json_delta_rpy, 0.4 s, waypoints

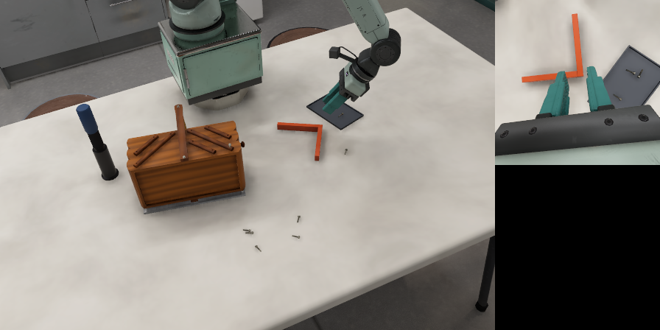R 338 218 99, -30 -50 -81, -87 50 1, 28. Camera 1240 -337 920, -67 22 -70, 38 92 -8

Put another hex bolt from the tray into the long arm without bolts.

{"arm": {"position": {"x": -34.6, "y": 47.0, "z": -30.0}, "rotation": {"roll": -11.6, "pitch": 6.2, "yaw": 28.1}}}
